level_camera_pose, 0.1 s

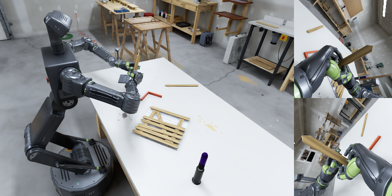R -71 695 1275, -45 -3 89, 86 26 44, 25, tips 16 19 106, 16 75 107, 6 44 74, -10 40 66, -22 40 59. L -57 666 1262, 49 -5 -87, -86 -21 -47, 11, tips 17 -29 107, 18 -66 107, 6 -45 62, -10 -43 56, -22 -42 51. Base. Camera 942, 2 59 81, 100 -4 0
R482674569455497589586526544025t500500500i500500500m500500500r500500500l500500500 L486666566549495413414479453011t500500500i500500500m500500500r500500500l500500500 B500500500

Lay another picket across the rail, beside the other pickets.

R482674569455497589586525544025i499500500 L486666566549495413414479453000t501491496i501509495
